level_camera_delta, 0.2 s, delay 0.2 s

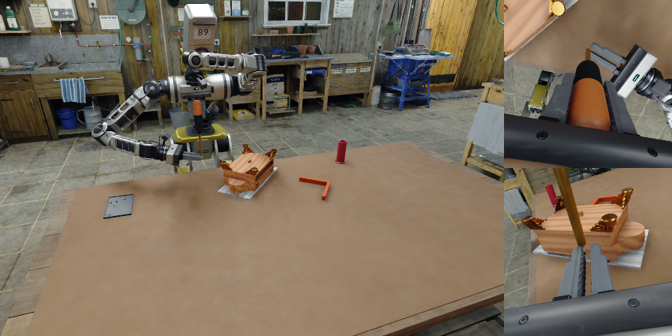R -226 525 1187, 99 15 3, 3 0 -100, 8. L -213 346 1189, 1 100 0, -96 1 -29, 33. Base. Camera 1407, 0 44 90, 100 0 0

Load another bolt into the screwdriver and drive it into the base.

R488499500501500500503 L499496499500500502467 B500500500
